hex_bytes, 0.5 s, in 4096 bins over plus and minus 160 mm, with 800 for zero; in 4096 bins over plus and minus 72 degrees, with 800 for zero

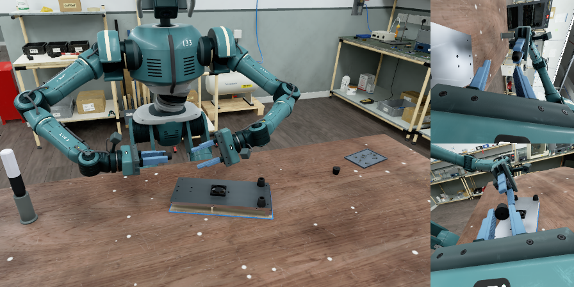R -156 489 840, 95 6 29, 30 -4 -95, 25. L -49 502 858, -93 27 -25, -33 -91 24, 44. Base. Camera 656, 0 47 89, 100 -1 0

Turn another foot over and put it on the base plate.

82283184F7EB84682FFFF80090998569686164198A800800800
